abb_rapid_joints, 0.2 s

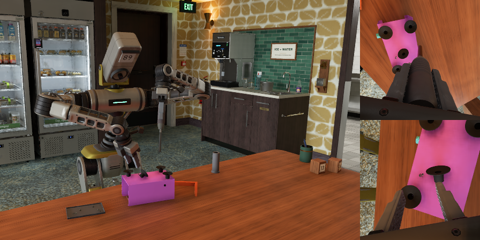R joints 100 36 -111 103 -59 60 -52, 388 -53 933, -23 40 -89, 95 31 -11, 48. L joints 103 33 -72 108 -84 96 135, 420 68 1131, 25 -19 -95, 81 -50 32, 32. Torso joints 408. Base. Camera 1692 -629 1411, -83 52 -20, 53 85 2
T_ROB_R: MoveAbsJ [99.7,35.6,-110.7,102.7,-59.1,59.5,-52.2], vmax, fine, tool0;
T_ROB_R: g_MoveTo 47.7;
T_ROB_L: MoveAbsJ [102.7,33.1,-71.7,108.1,-83.7,96.0,135.3], vmax, fine, tool0;
T_ROB_L: g_MoveTo 31.8;
Set_torso [407.6];
Set_base [0.0,0.0,0.0];

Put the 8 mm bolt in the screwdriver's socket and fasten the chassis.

T_ROB_R: MoveAbsJ [105.5,28.8,-114.8,103.2,-63.2,58.6,-42.1], vmax, fine, tool0;
T_ROB_R: g_MoveTo 53.7;
T_ROB_L: MoveAbsJ [102.8,38.4,-69.3,109.7,-84.9,94.1,131.7], vmax, fine, tool0;
T_ROB_L: g_MoveTo 22.1;
Set_torso [408.7];
